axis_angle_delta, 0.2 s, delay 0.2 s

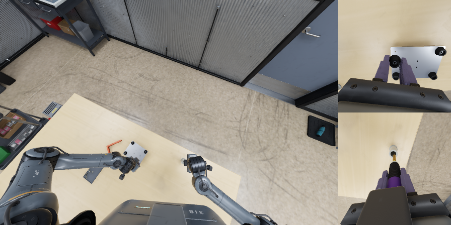R 189 -128 262, 0 0 -100, 100 0 0, 29. L 149 249 116, 0 -1 -100, 64 77 0, 27. Base. Camera 216 4 1056, 36 2 -93, 7 -100 0

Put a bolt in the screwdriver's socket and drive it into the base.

right position: 2.2 -6.7 2.5; rotation: 0.24 0.97 -0.10 0.3; gripper: 0.0
left position: -0.1 0.0 0.0; rotation: 0.81 0.38 0.46 0.2; gripper: 0.0
base: 0.0 0.0 0.0
